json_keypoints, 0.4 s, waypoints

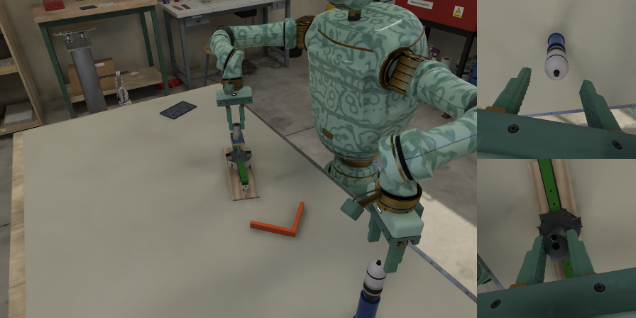R 480 -66 183, 8 26 -96, 95 -33 -1, 26. L 495 578 242, 0 0 -100, -35 -94 0, 62. Base. Camera 910 883 779, -34 -75 -57, -89 44 -5
{"right": {"points": [470.0, -96.2, 298.5, 457.7, -58.0, 183.0, 501.6, -73.2, 182.7]}, "left": {"points": [494.9, 578.3, 361.6, 480.7, 539.4, 241.8, 509.1, 616.2, 241.4]}, "base": [0.0, 0.0, 0.000]}

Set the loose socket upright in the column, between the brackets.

{"right": {"points": [470.3, -96.1, 299.1, 470.5, -62.1, 183.6, 489.4, -68.7, 183.5]}, "left": {"points": [494.9, 577.7, 356.6, 481.0, 539.6, 236.5, 509.3, 616.5, 236.8]}, "base": [0.1, -0.2, 0.000]}
